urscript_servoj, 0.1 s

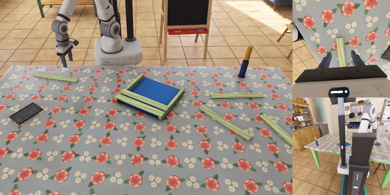R joints 40 11 123 0 46 71, 368 -263 905, 0 -1 -100, 94 -35 0, 64. Torso joints 405. Base. Camera 1680 56 1672, -76 9 -64, 12 99 0
servoj([0.7026, 0.1960, 2.1503, -0.0010, 0.7965, 1.2365])
rq_move(107)
set_torso([0.405])
set_base([0.000, 0.000, 0.0000])

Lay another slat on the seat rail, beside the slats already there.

servoj([0.7272, 0.1975, 2.1522, -0.0068, 0.7919, 1.2165])
